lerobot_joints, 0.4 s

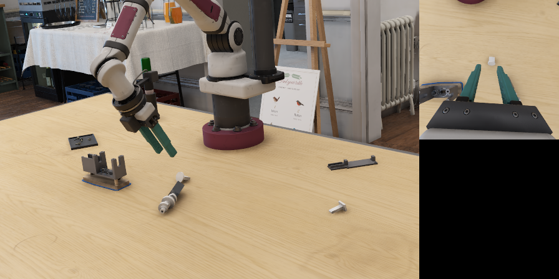R joints -15 46 89 -20 89 -17, 319 111 88, -50 -3 -87, -6 100 0, 37. Camera 1064 1154 505, -62 -73 -30, -74 66 -9
{"j1.pos": -15.1, "j2.pos": 46.3, "j3.pos": 88.8, "j4.pos": -20.0, "j5.pos": 88.7, "j6.pos": -17.3, "grip.pos": 47}

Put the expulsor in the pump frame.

{"j1.pos": -16.0, "j2.pos": 52.0, "j3.pos": 89.6, "j4.pos": -16.2, "j5.pos": 82.8, "j6.pos": -15.7, "grip.pos": 47}
